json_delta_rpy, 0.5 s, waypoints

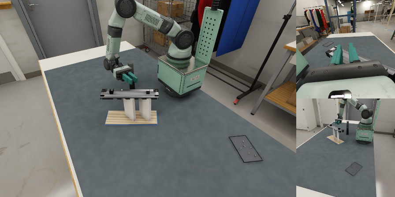R 381 41 1008, -11 99 -2, 99 11 10, 22. Camera 703 676 1482, -42 -64 -65, -84 55 0

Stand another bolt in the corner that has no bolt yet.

{"arm": {"position": {"x": -69.1, "y": 89.8, "z": 9.1}, "rotation": {"roll": -11.2, "pitch": -11.2, "yaw": 30.5}}}
